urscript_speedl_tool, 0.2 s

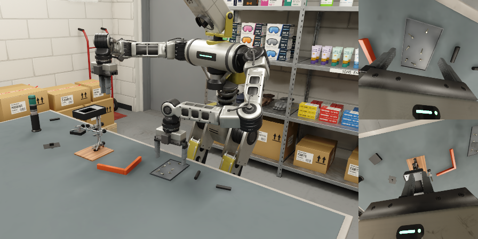R -310 323 1286, 0 100 0, 83 0 -55, 20. L -24 543 1096, 0 100 0, 86 0 -51, 110. Base. Camera 595, 1 33 94, 100 -2 0

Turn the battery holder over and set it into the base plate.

speedl(in_tool([0.000, 0.000, 0.000, 0.00, 0.00, 0.00]), a=5) # right
rq_move(209) # right
speedl(in_tool([-0.033, -0.004, -0.100, 0.00, 0.00, -0.55]), a=5) # left
rq_move(0) # left
set_base([0.000, 0.000, 0.00])
